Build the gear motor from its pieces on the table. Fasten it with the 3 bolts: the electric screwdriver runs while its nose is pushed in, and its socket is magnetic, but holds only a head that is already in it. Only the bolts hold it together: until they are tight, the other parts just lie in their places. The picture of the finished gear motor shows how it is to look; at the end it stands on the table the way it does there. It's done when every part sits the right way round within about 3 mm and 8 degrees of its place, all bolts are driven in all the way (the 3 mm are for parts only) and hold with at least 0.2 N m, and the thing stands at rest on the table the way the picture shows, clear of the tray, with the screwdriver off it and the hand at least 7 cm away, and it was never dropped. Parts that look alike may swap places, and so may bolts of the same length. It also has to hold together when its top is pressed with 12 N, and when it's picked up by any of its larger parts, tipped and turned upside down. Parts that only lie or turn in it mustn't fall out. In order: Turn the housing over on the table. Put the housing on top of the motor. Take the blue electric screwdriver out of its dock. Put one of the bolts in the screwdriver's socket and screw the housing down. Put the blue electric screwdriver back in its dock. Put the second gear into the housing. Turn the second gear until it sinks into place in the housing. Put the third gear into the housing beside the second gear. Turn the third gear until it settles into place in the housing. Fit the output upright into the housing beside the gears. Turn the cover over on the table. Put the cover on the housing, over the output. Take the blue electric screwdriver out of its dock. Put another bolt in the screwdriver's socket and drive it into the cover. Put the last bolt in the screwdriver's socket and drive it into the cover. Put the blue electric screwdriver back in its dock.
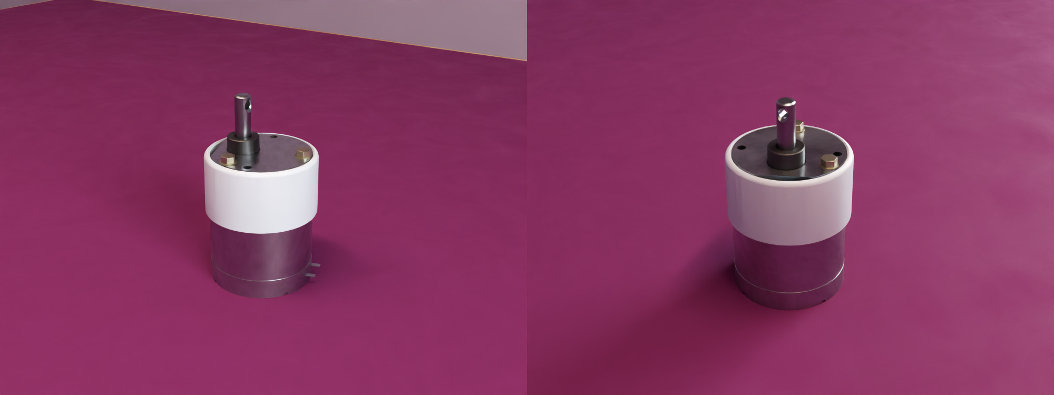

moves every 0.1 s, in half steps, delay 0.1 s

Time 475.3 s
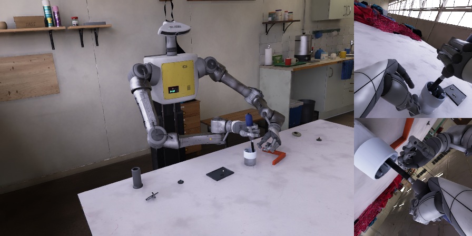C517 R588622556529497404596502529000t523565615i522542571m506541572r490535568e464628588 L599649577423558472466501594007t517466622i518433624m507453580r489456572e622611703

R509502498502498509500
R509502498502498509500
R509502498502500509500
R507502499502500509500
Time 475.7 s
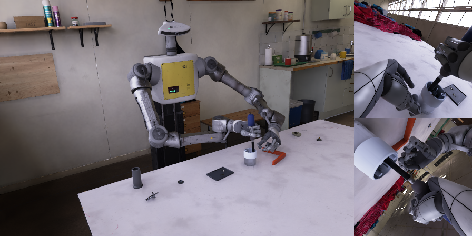C517 R590623556530500404595507530000t523565615i522542571m506541572r490535568e466627587 L599649577423558472466501594007t517466622i518433624m507453580r489456572e622611703

R508504501502500509500
R506504501501500507500
R503504500
R500500500498500501500r499512491
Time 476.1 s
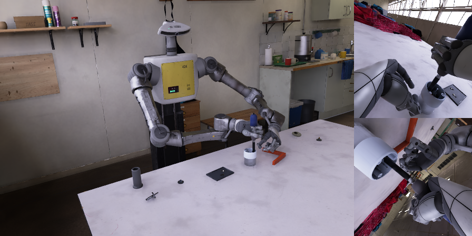C517 R592624556529503404595513530000t523565615i522542571m506541572r490535568e469625586 L599649577423558472466501594007t517466622i518433624m507453580r489456572e622611703

R497496500
R497496500
R499498498
R499498498
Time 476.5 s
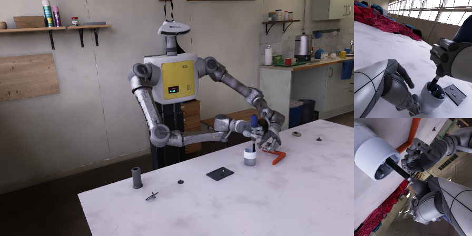C517 R592624555529503404595514529000t523565615i522542571m506541572r490535568e469625586 L599649577423558472466501594007t517466622i518433624m507453580r489456572e622611703

R497498500
hold
R497498503
hold
R498498504
